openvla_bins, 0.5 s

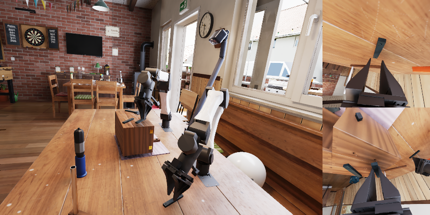R -97 55 910, -26 94 -23, 91 16 -38, 13. L 42 316 609, -57 80 -20, 62 25 -75, 28. Camera 483, 7 -97 -24

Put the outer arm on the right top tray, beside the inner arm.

127 130 127 128 128 128 9 128 128 128 128 128 128 96
